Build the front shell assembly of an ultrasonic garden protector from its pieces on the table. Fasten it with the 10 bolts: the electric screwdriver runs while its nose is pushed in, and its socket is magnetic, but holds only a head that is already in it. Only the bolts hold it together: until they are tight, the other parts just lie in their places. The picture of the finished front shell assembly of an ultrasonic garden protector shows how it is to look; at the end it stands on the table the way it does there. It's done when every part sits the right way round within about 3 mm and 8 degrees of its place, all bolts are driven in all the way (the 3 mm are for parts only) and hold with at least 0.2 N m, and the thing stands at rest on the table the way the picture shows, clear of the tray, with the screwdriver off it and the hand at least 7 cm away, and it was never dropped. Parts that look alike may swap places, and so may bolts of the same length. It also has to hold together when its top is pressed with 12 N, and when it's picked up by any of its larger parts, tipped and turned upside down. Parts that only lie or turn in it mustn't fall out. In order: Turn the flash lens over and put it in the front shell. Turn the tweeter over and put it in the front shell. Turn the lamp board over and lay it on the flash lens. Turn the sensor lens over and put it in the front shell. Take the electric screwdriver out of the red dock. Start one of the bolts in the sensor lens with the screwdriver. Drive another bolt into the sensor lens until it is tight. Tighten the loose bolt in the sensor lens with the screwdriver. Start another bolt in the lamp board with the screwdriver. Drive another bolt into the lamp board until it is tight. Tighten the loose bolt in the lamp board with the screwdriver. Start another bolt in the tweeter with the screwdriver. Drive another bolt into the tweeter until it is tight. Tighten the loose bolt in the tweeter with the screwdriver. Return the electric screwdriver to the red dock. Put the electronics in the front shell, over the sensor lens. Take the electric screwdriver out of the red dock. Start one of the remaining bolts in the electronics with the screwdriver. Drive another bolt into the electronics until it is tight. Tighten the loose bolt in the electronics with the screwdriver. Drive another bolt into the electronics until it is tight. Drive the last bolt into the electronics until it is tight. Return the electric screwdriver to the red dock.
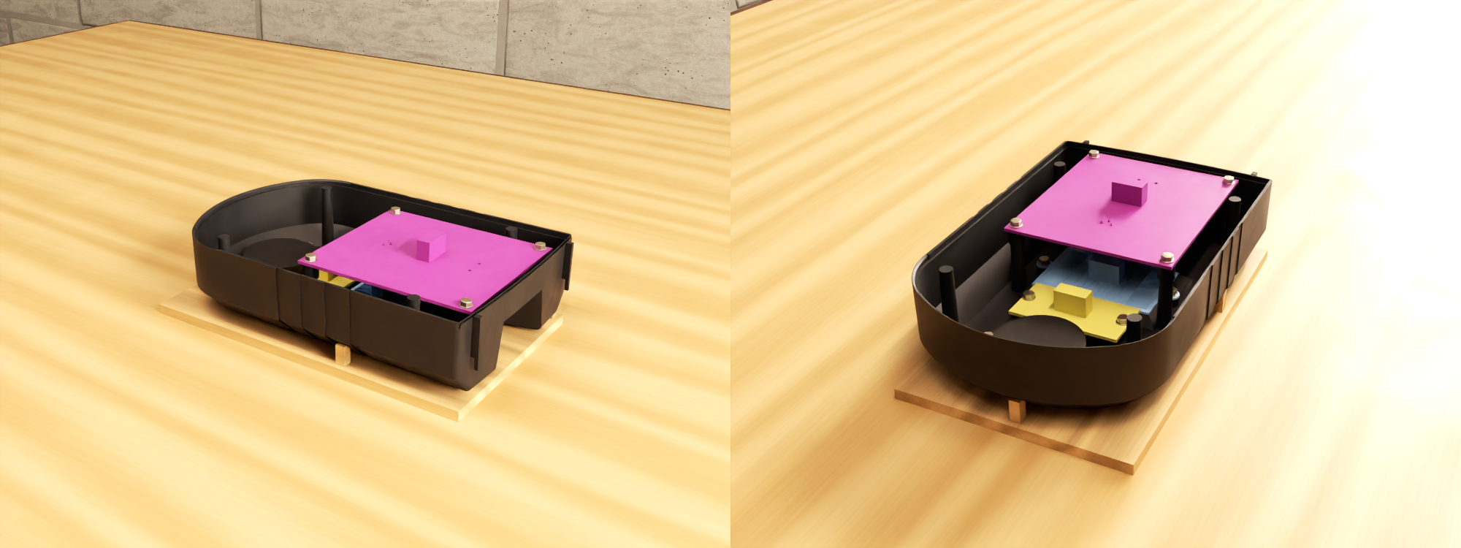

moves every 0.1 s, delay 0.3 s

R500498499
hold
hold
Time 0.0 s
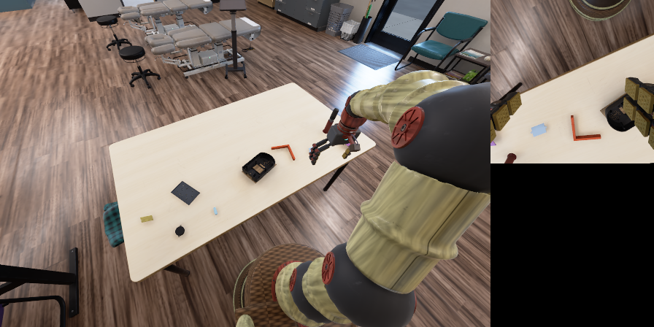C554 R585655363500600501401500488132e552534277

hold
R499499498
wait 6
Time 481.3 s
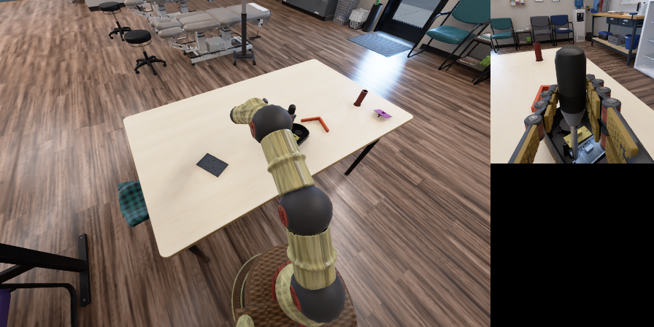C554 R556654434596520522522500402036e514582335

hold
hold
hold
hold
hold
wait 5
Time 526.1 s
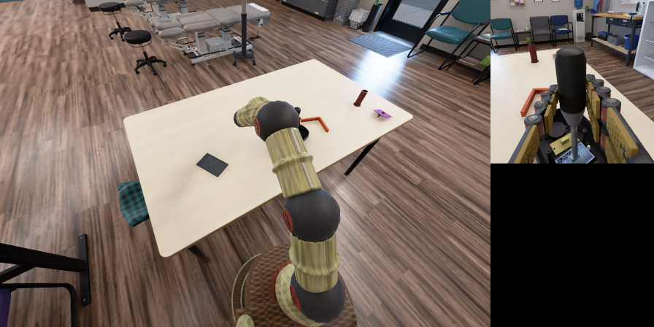C554 R561653428596520522522500403036e517576331

R502498500
R502498500
R502498501
R502497500
R501495499
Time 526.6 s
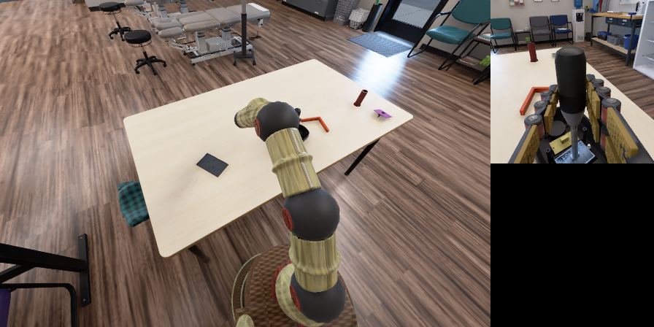C554 R561654428596520522522500402036e517577332

R501492498
R501491498
R501491499
hold
hold
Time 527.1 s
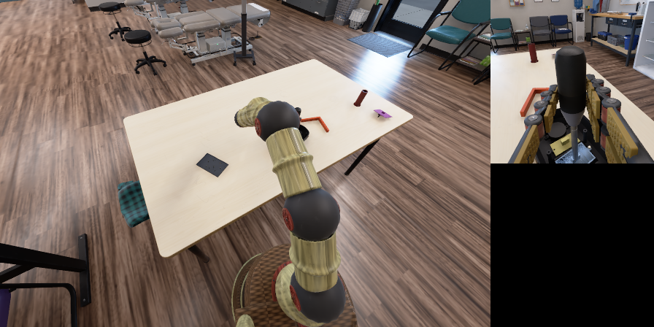C554 R562653428596520522522500402036e517577332

hold
hold
hold
hold
hold
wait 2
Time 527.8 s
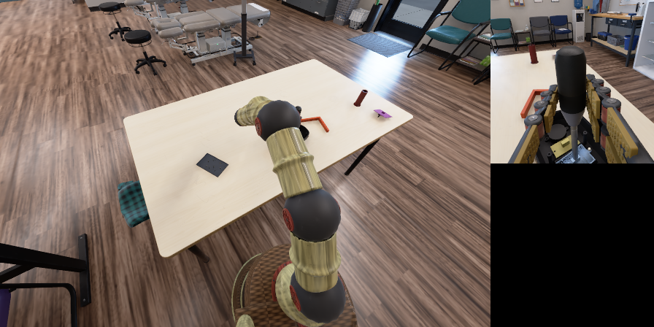C554 R561652428596520522522500402036e517576331

hold
hold
hold
hold
hold
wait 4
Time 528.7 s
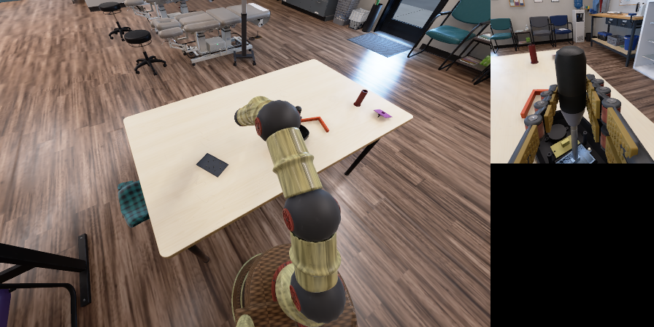C554 R561652428596520522522500402036e517576331

hold
hold
hold
hold
hold
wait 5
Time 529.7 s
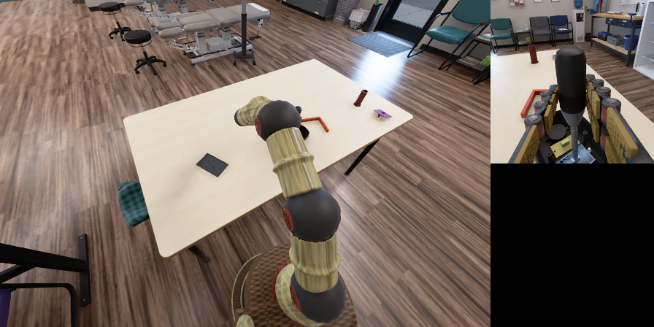C554 R561652428596520522522500402036e517576331

hold
hold
hold
hold
hold
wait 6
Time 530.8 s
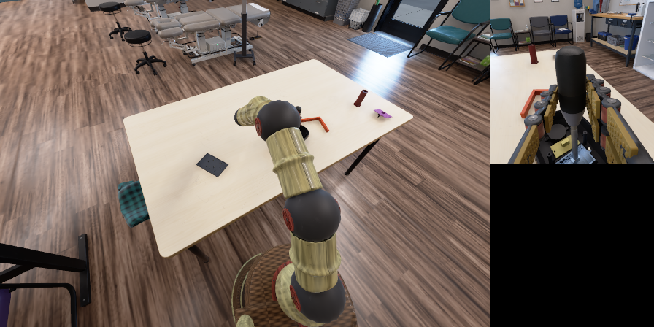C554 R561652428596520522522500402036e517576331

hold
hold
hold
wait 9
R499498501
R496498504
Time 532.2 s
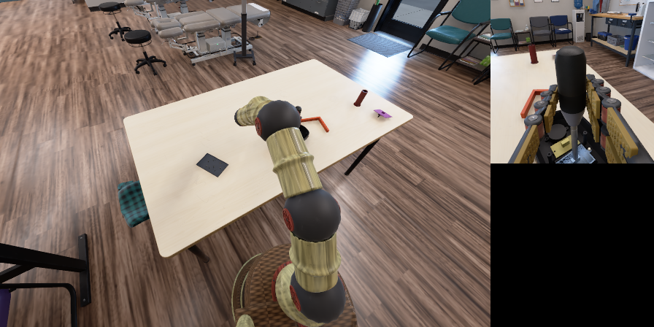C554 R561652428596520522522500402036e517576331

R492498509
R490498511
R491499511
R493501508
R497504505
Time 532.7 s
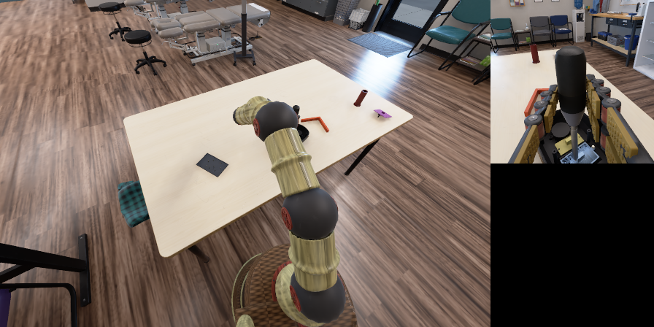C554 R559652431596520522522500402036e516578332

R499505502
R501505500
R501503499
hold
hold
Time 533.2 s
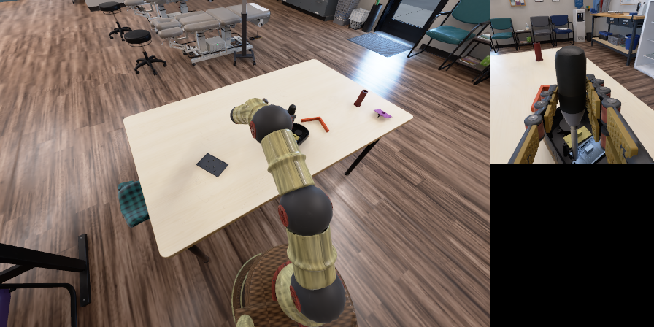C554 R556654434596520522522500402036e515582335

hold
hold
hold
hold
hold
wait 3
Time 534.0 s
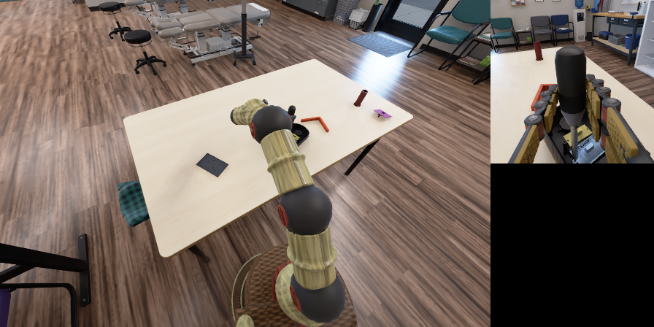C554 R556655434596520522522500402036e514583335

hold
hold
hold
hold
hold
hold
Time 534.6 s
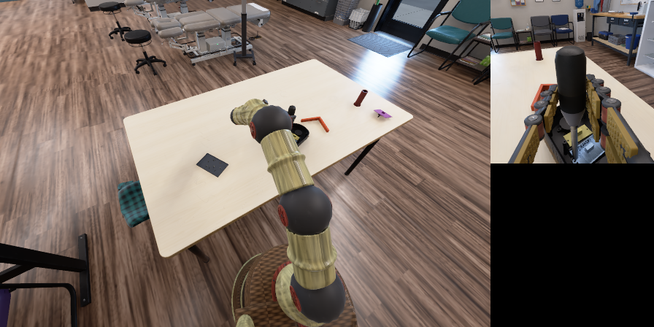C554 R556655434596520522522500402036e514583335

hold
hold
hold
hold
hold
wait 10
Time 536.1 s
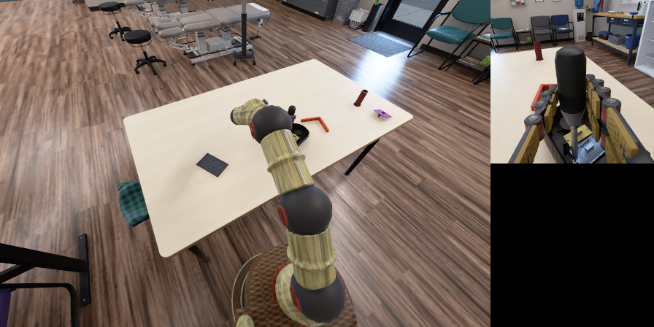C554 R556655434596520522522500402036e514583335

hold
hold
hold
hold
hold
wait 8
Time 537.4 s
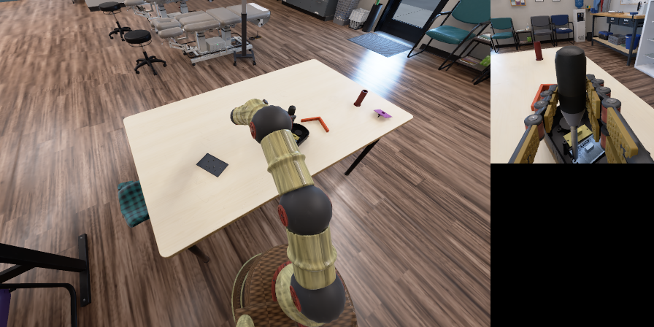C554 R556655434596520522522500402036e514583335

hold
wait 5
R501494499
R501491498
R504489495
R507490490
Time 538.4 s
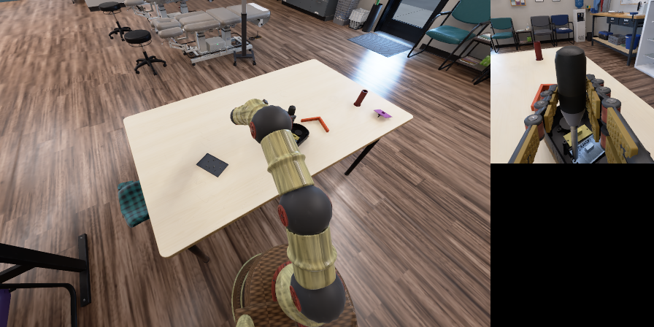C554 R556655434596520522522500402036e514583335

R510493486
R511496484
R509500487
R507502491
R504504495
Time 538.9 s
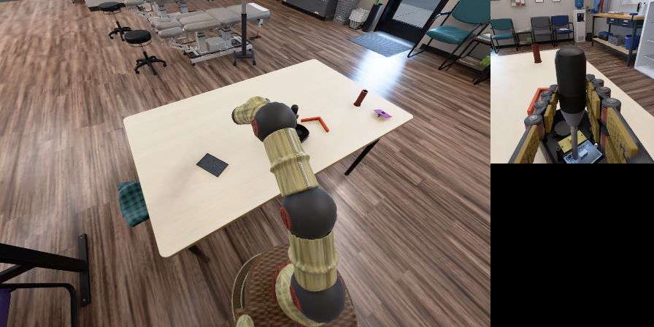C554 R559652431595520522522500403036e516578333

R502505497
R501502500
R502500501
R503498501
R503498500
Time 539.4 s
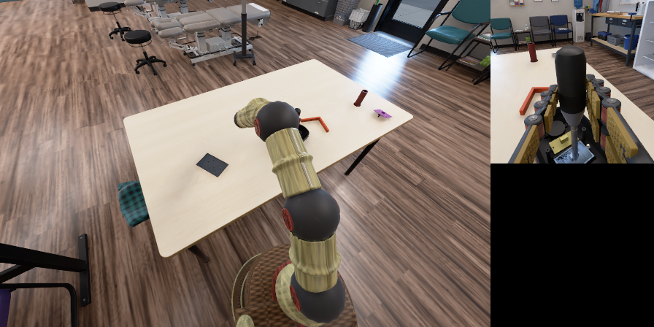C554 R561654428596520522522500402036e517577331

hold
hold
R501495499
R501493499
R501491499
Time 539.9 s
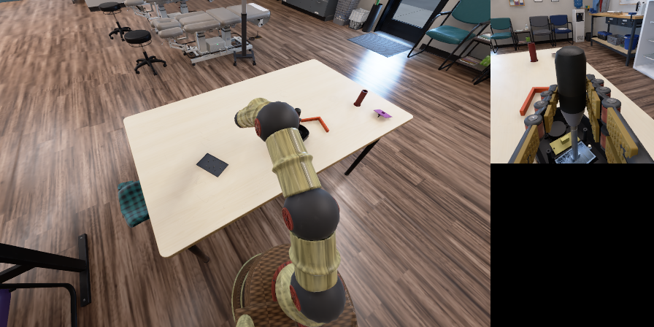C554 R562654428596520522522500402036e517578332

R501491498
R500493499
hold
hold
hold
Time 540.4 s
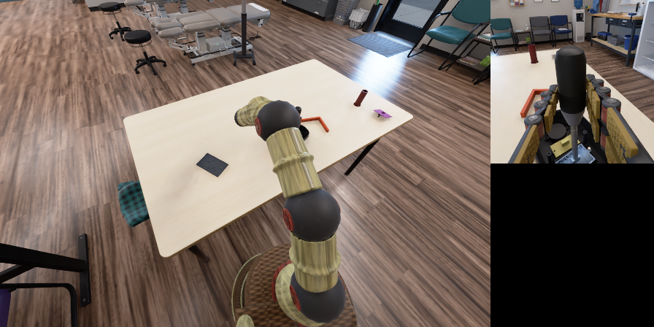C554 R562652428596520522522500402036e517576331

hold
hold
hold
hold
hold
hold
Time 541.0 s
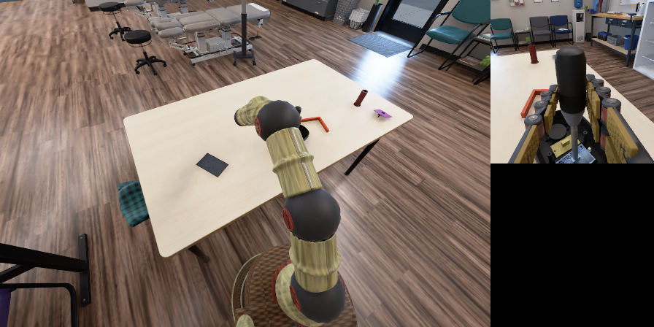C554 R561652428596520522522500402036e517576331

hold
hold
hold
hold
hold
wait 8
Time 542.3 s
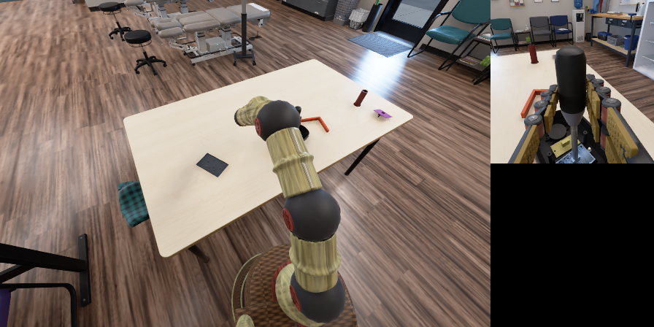C554 R561652428596520522522500402036e517576331

hold
hold
hold
hold
hold
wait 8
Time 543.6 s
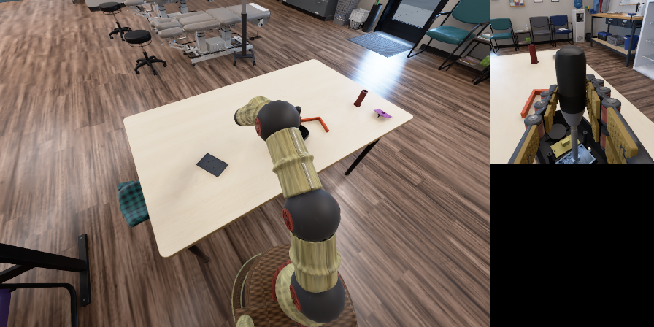C554 R561652428596520522522500402036e517576331

hold
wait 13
R500498500
R498498502
R495498506
R492498510
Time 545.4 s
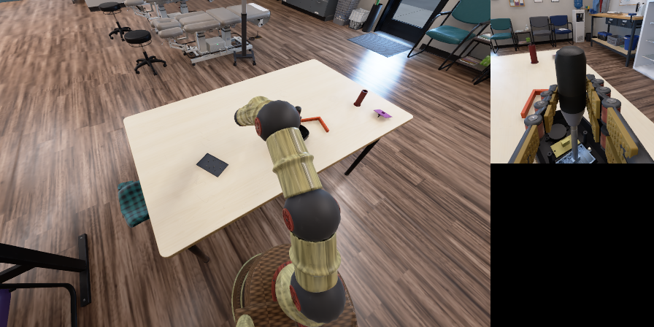C554 R561652428596520522522500402036e517576331

R491498512
R492500510
R495502507
R498505503
R500505500
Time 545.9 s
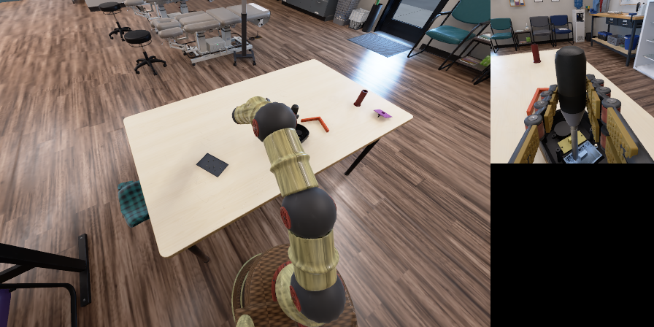C554 R558652432596520521522500402036e516579333

R501505499
R501501499
R501500499
hold
hold
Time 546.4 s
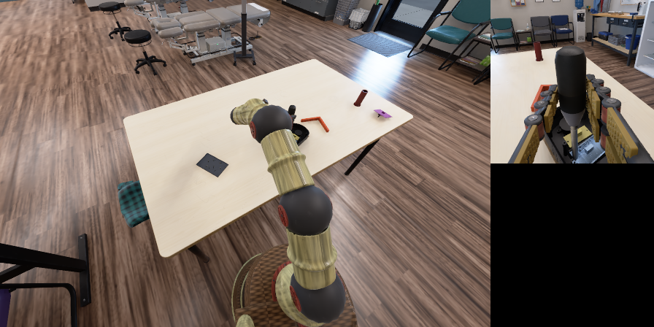C554 R556655434596520522522500402036e515583335

hold
hold
hold
hold
hold
hold
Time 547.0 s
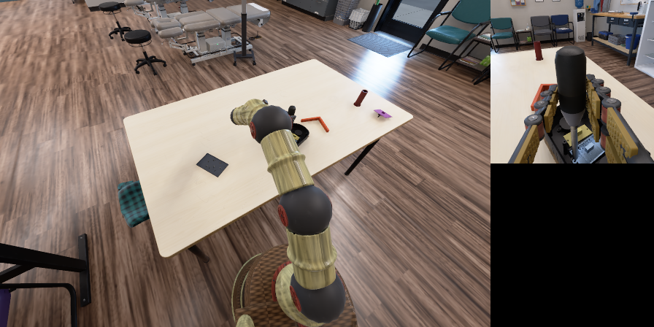C554 R556655434596520522522500402036e514583335

hold
hold
hold
hold
hold
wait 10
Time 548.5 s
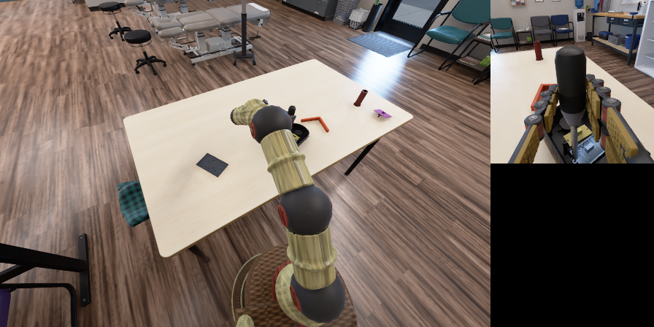C554 R556655434596520522522500402036e514583335

hold
hold
hold
hold
hold
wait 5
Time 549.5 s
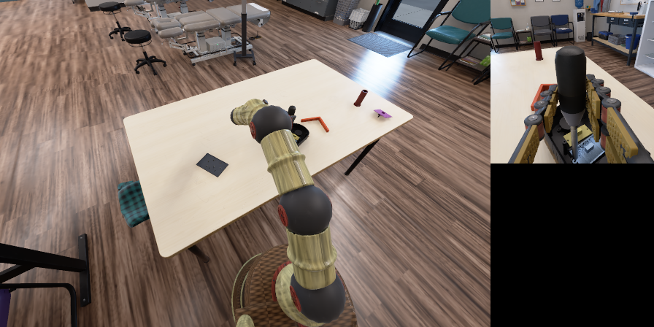C554 R556655434596520522522500402036e514583335

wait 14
R501497499
R501494499
R501491498
R503489495
R506490491
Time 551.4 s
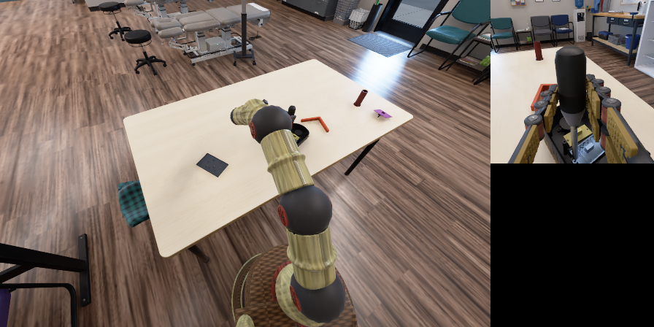C554 R556655434596520522522500402036e514583335

R510493487
R511496484
R510499486
R507501490
R504503495
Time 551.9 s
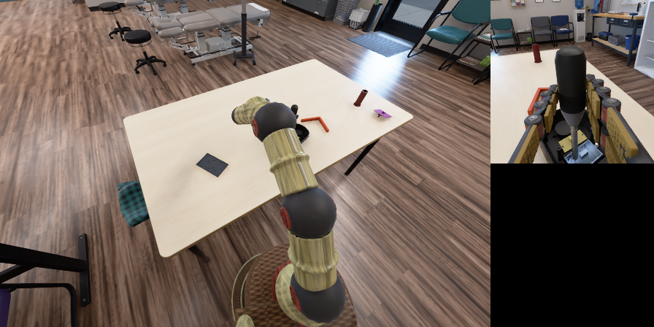C554 R559652431596520522522500403036e516579333

R502505498
hold
R502500500
R502498500
R503499500
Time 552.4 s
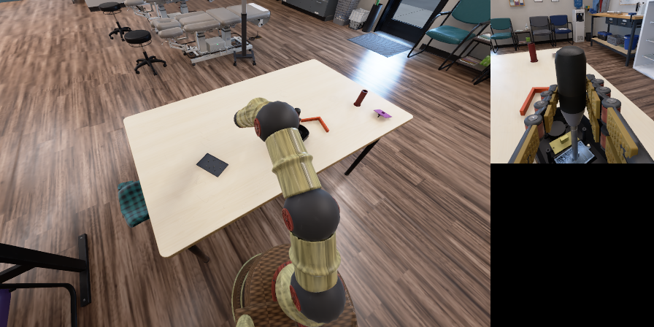C554 R561654428596520522522500402036e517577331

hold
R502498500
R501495499
R501492498
R500491498
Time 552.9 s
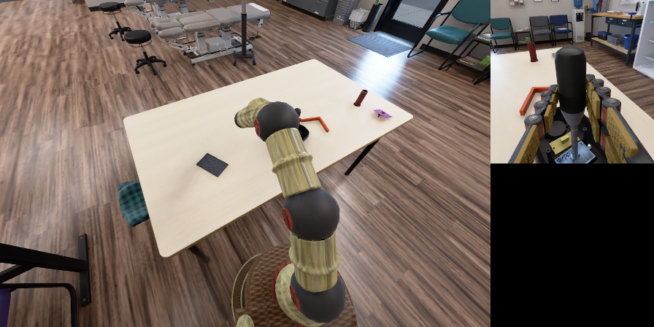C554 R561655428596520522522500402036e517578332

R500491499
R501493499
hold
hold
hold
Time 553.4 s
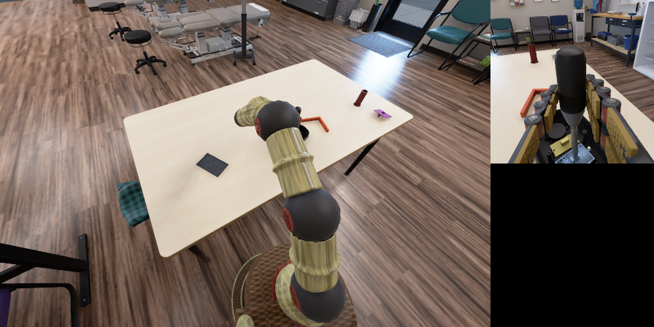C554 R561652428596520522522500402036e517576331

hold
hold
hold
hold
hold
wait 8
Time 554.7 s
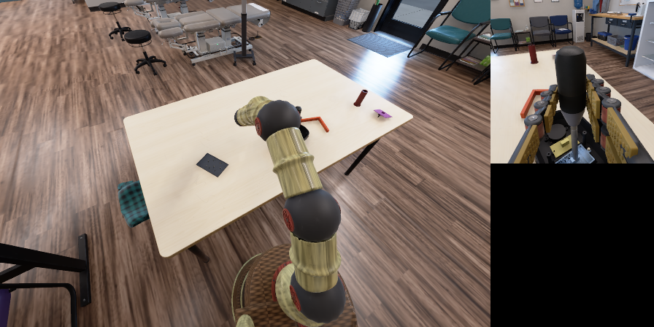C554 R561652428596520522522500402036e517576331

hold
hold
hold
hold
hold
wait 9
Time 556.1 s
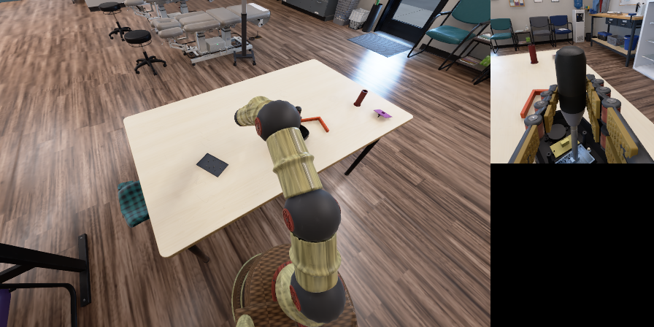C554 R561652428596520522522500402036e517576331

hold
hold
hold
hold
hold
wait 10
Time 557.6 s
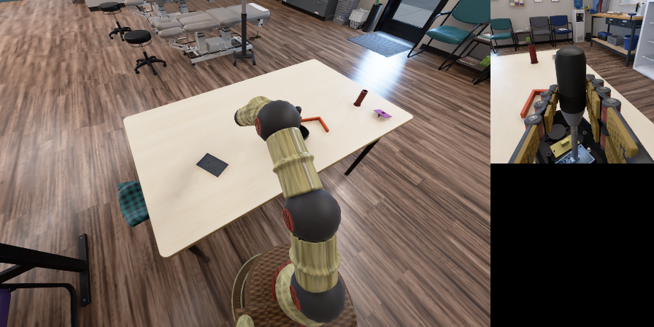C554 R561652428596520522522500402036e517576331

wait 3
R500498500
R499498502
R497498504
R493498508
R490498511
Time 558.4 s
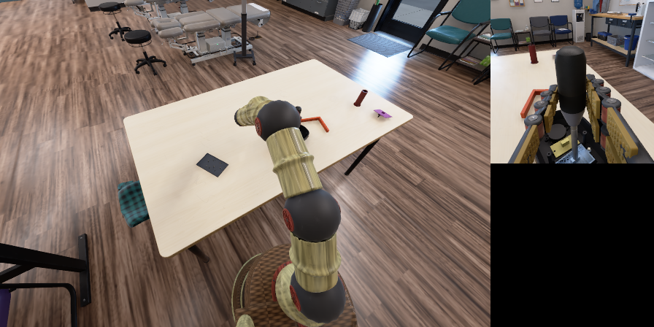C554 R561652428596520522522500402036e517576331

R490499511
R493500509
R496503505
R499504503
R501506500
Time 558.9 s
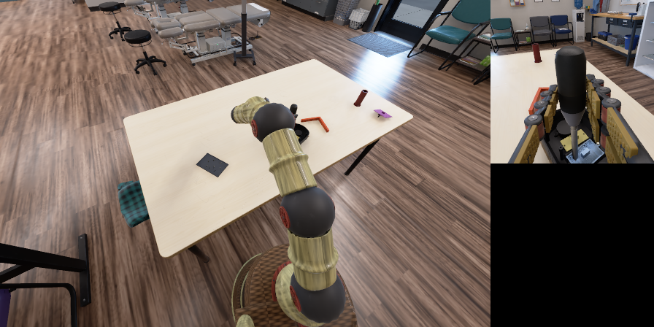C554 R557652433596520521522500402036e515580333

R501504499
hold
hold
hold
hold
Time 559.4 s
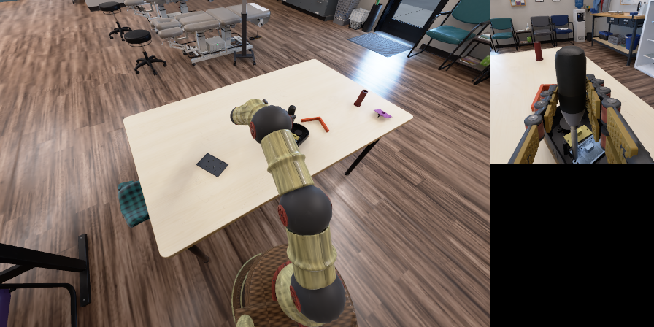C554 R556655434596520522522500402036e514583335

hold
hold
hold
hold
hold
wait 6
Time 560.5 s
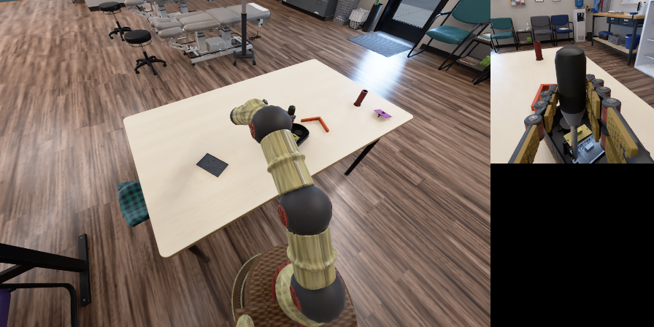C554 R556655434596520522522500402036e514583335

hold
hold
hold
hold
hold
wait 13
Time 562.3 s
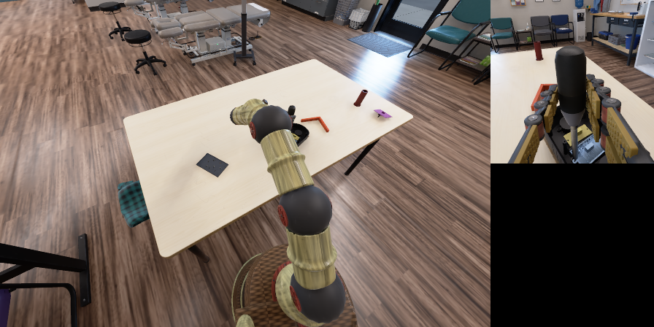C554 R556655434596520522522500402036e514583335

hold
hold
hold
hold
hold
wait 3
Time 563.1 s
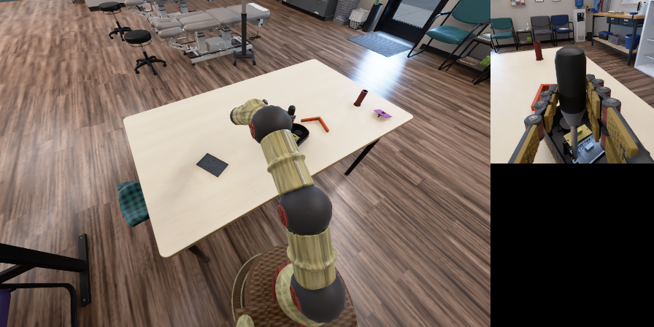C554 R556655434596520522522500402036e514583335

hold
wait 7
R502496499
R502493499
R503490497
R504489493
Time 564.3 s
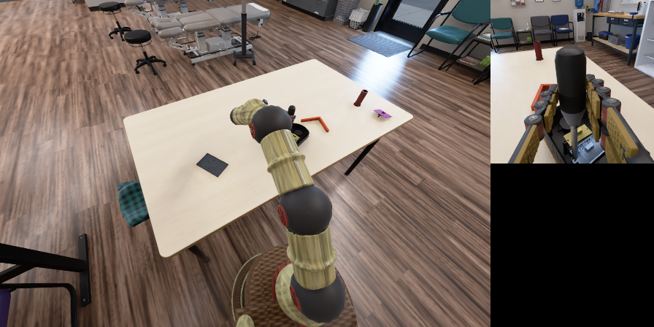C554 R556655434596520522522500402036e514583335

R508492488
R511495485
R512498485
R509501488
R505503492
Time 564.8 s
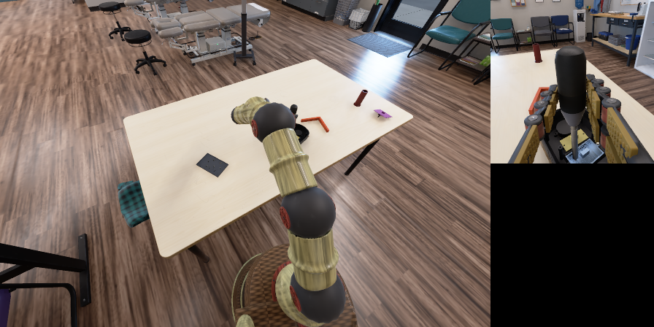C554 R558652431596520522522500403036e515579333

R502504496
R502503499
R502501501
R503499501
hold
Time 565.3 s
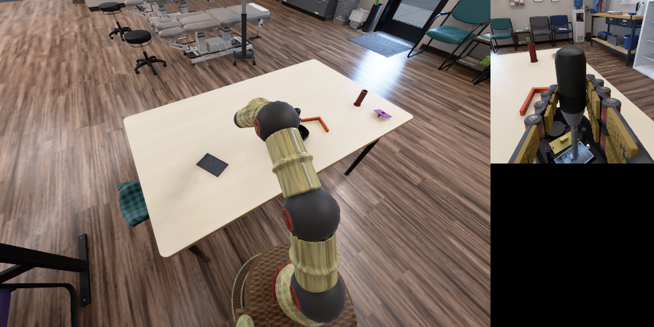C554 R561654428596520522522500402036e517577331

R502498500
R502498500
R502497500
R501494499
R500492498
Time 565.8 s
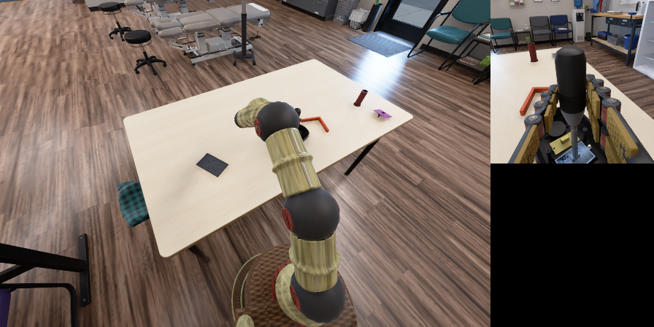C554 R561654428596520522522500402036e517577332

R500490498
R500492499
hold
hold
hold
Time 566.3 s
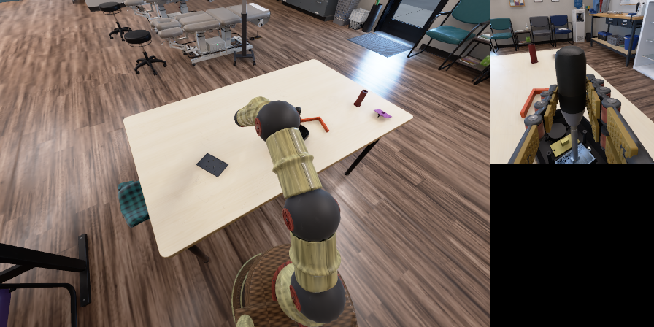C554 R561652428596520522522500402036e517576331

hold
hold
hold
hold
hold
hold
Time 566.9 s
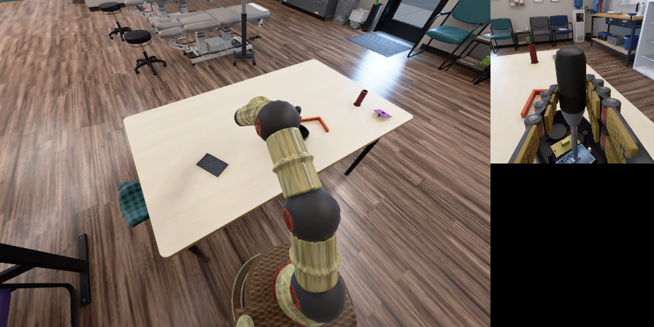C554 R561652428596520522522500402036e517576331

hold
hold
hold
hold
hold
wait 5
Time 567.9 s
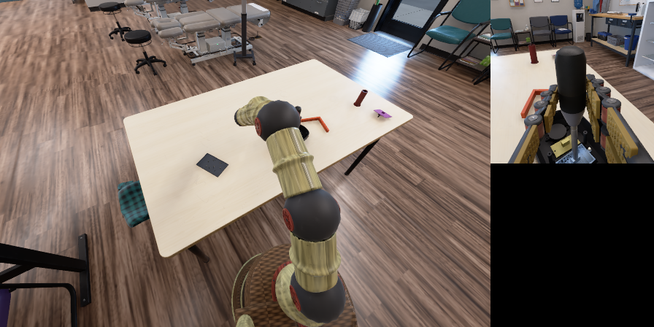C554 R561652428596520522522500402036e517576331

hold
hold
hold
hold
hold
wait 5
